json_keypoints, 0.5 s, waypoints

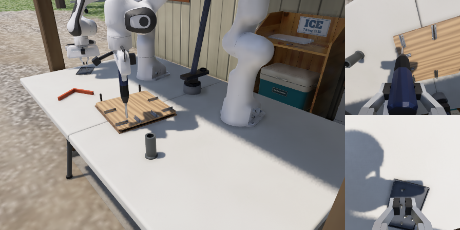R 343 -661 79, 9 26 -96, 93 -36 -1, 8. L 486 108 239, 0 0 -100, -37 -93 0, 33. Camera 945 966 587, -56 -67 -48, -77 64 0
{"right": {"points": [331.5, -692.7, 193.9, 329.9, -656.3, 78.7, 355.7, -666.3, 78.5]}, "left": {"points": [486.1, 108.4, 359.1, 476.3, 83.1, 239.2, 496.2, 132.7, 239.1]}}

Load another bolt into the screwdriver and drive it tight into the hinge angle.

{"right": {"points": [292.8, -782.5, 160.8, 275.6, -775.0, 40.8, 310.7, -788.5, 40.8]}, "left": {"points": [486.1, 108.5, 360.5, 482.5, 98.8, 240.5, 490.0, 117.3, 240.4]}}
